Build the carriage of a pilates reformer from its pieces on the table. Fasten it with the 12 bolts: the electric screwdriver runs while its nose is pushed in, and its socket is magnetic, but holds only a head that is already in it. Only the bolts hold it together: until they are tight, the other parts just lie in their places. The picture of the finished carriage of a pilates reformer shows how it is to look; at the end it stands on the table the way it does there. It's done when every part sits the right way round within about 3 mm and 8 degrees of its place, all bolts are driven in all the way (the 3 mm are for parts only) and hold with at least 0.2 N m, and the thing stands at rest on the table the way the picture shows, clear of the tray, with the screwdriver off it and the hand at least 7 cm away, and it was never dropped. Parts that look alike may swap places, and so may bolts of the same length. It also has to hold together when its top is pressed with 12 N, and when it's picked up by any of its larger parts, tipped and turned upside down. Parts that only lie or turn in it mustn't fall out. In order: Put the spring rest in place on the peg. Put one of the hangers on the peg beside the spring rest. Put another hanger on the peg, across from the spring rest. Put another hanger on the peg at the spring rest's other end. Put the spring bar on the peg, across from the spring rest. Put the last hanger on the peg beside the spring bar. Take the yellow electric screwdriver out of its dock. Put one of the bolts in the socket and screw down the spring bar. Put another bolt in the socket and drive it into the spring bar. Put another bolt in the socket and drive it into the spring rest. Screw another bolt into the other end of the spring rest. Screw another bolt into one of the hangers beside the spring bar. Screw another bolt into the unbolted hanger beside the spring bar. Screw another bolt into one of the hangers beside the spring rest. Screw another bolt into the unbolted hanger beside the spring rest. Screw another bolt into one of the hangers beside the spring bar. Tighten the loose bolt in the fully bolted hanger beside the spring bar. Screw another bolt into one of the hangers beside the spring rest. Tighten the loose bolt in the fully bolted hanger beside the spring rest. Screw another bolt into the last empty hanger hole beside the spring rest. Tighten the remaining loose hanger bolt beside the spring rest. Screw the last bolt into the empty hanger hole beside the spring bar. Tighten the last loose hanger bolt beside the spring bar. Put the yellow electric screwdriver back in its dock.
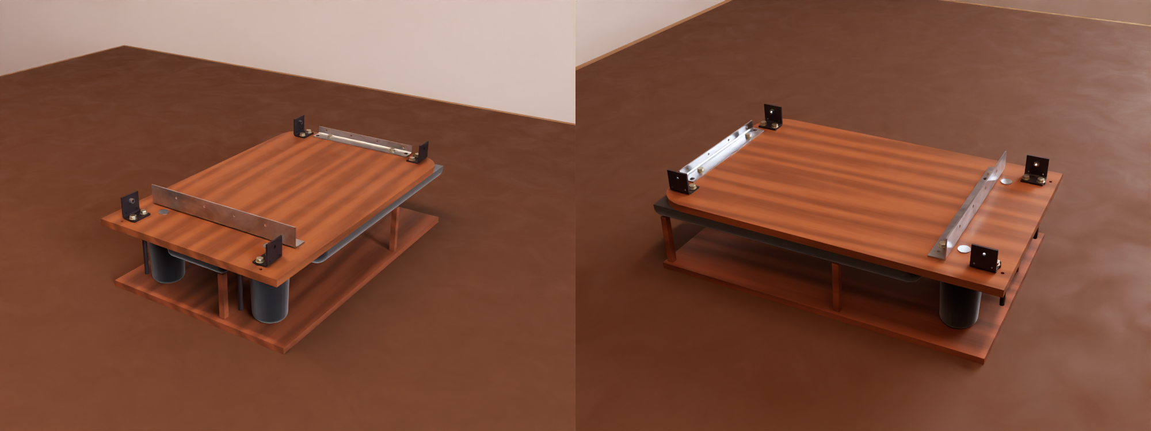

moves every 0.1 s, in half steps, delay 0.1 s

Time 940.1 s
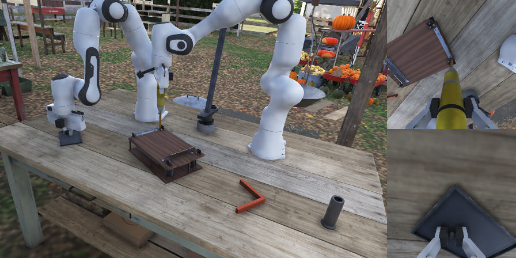C526 R356663546499600500594501465011e401518586 L470598544501600499475501597034e581502537

hold
hold
hold
hold
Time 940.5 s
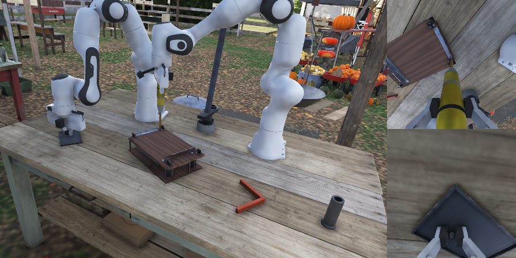C526 R356663546499600500594501465011e402518586 L470598544501600499475501597034e581502537

hold
hold
hold
hold
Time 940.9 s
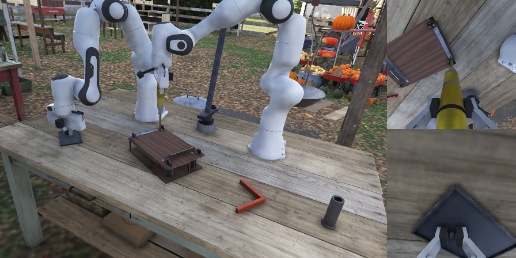C526 R356663546499600500594501465011e402518586 L470598544501600499475501597034e581502537

hold
hold
hold
hold
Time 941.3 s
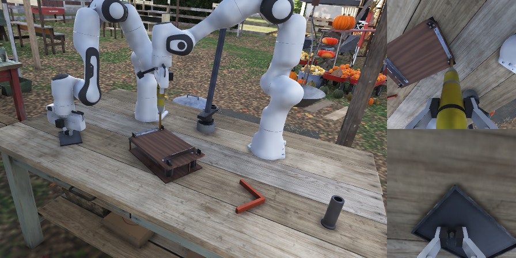C526 R356663546499600500594501465011e402518586 L470598544500600499475501597034e581502537

hold
hold
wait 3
L500502500500496500500
L500496500500490500500
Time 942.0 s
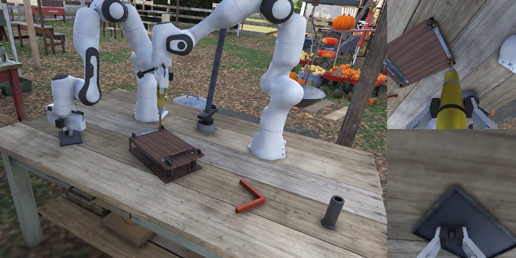C526 R356663546499600500594501465011e402518586 L470598544500600499475501597034e581502537

L500488500500490500500
L500480500
L500480500
L500488500
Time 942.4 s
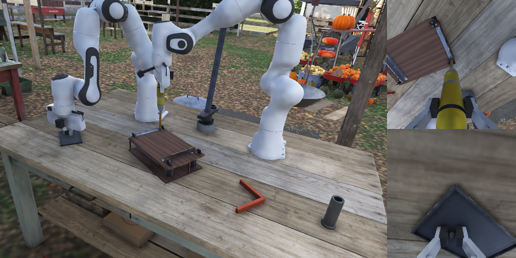C526 R356663546499600500594501465011e402518586 L470596544500600499470501595034e582502537

hold
hold
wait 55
R499500498500502500500 L499498498
R495500491500508500500 L498498494
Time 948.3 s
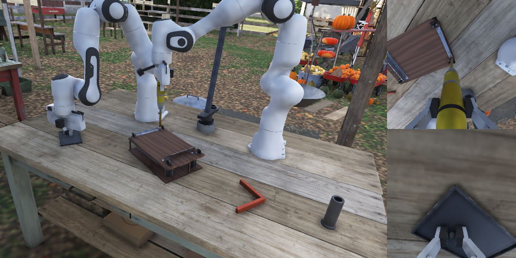C526 R356663546499600500593501464011e401518586 L470595544500600499470501595034e582502537

R495500484500514500500 L500498490
R493500482500516500500 L503498487
R494500487500516500500 L507498489
R495500491500512500500 L509498492
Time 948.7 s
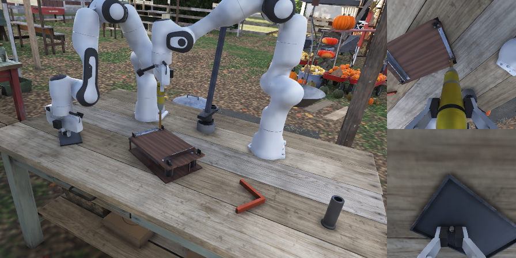C526 R355663543500600500589500455011e402519584 L470595542500600499470501595034e582502537

R497500493500508500500 L510500497498500501500
R496500495500506500500 L507500499
R499500496
L500498500
